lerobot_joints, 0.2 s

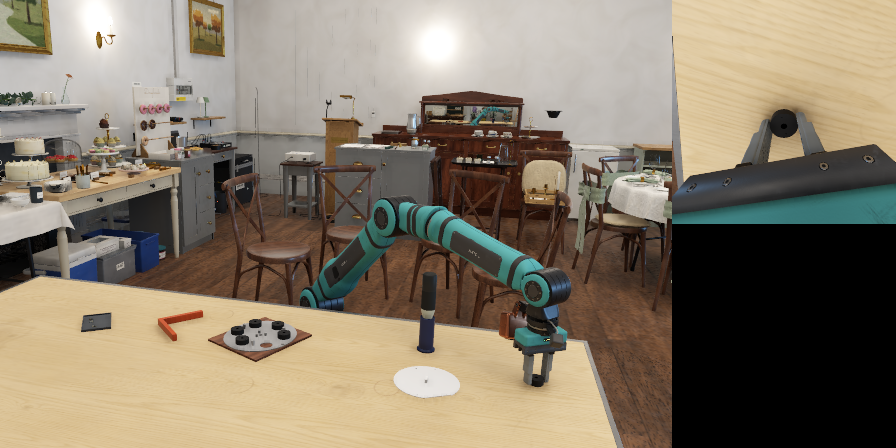R joints -23 40 60 0 79 -163, 955 373 17, -1 0 -100, 9 -100 0, 35. Base. Camera 2099 -322 671, -96 17 -23, 18 98 2
{"j1.pos": -22.7, "j2.pos": 40.3, "j3.pos": 60.1, "j4.pos": -0.2, "j5.pos": 79.4, "j6.pos": -162.5, "grip.pos": 32, "forward.pos": 0.0, "left.pos": 0.0, "turn_left.pos": 0.0}

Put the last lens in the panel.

{"j1.pos": -22.6, "j2.pos": 40.3, "j3.pos": 59.9, "j4.pos": -0.2, "j5.pos": 79.7, "j6.pos": -162.5, "grip.pos": 28, "forward.pos": 0.0, "left.pos": 0.0, "turn_left.pos": 0.0}
